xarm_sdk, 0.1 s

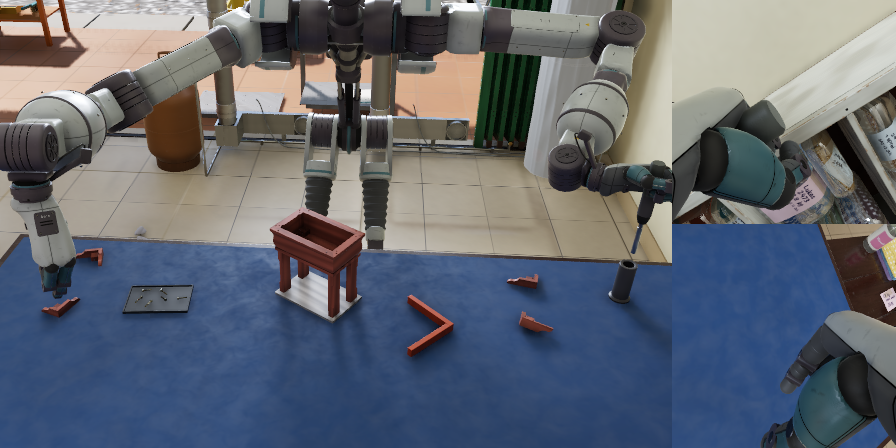R 906 -484 1032, -28 -36 -89, 76 48 -43, 27, tips 21 26 156, 23 93 158, 8 55 93. L 633 704 1074, 94 33 1, 33 -94 0, 0, tips 48 -76 128, 30 -51 81, 7 -50 81. Base. Camera 1868 103 1803, -83 -6 -55, -7 100 0
right.set_servo_cartesian([905.7, -484.1, 1031.9, -154.2, 8.1, 126.3])
right.set_gripper_position(196)
right.move_thumb(21.0, 26.0, 156.3)
right.move_index(22.5, 93.1, 158.0)
right.move_middle(8.5, 54.6, 93.1)
left.set_servo_cartesian([632.7, 704.0, 1074.0, -15.5, -89.5, -145.0])
left.set_gripper_position(0)
left.move_thumb(47.5, -76.4, 127.9)
left.move_index(30.0, -50.6, 81.5)
left.move_middle(7.5, -49.5, 81.0)
base.move(0.0, 0.0, 0.0)

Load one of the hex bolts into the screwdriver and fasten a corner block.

right.set_servo_cartesian([905.5, -484.4, 1032.0, -154.2, 8.0, 126.3])
right.set_gripper_position(531)
right.move_thumb(22.0, -8.1, 153.5)
right.move_index(22.0, 122.7, 154.7)
right.move_middle(8.5, 54.0, 93.7)
left.set_servo_cartesian([632.6, 703.6, 1074.5, -31.0, -89.8, -129.6])
left.move_thumb(46.4, -79.4, 126.1)
left.move_index(31.4, -56.7, 71.5)
left.move_middle(7.5, -57.6, 72.4)
base.move(0.0, 0.1, 0.0)
